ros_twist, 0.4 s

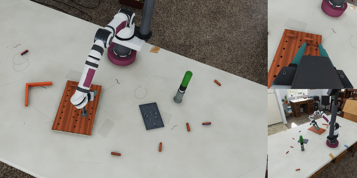R 357 -30 66, -67 -16 -73, -30 95 7, 46. Camera 1062 356 1255, -56 -13 -82, -37 92 11

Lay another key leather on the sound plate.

twist: {linear: {x: 0.007, y: 0.023, z: -0.047}, angular: {x: -0.14, y: 0.03, z: 0.03}}
gripper: {position: 0.036}
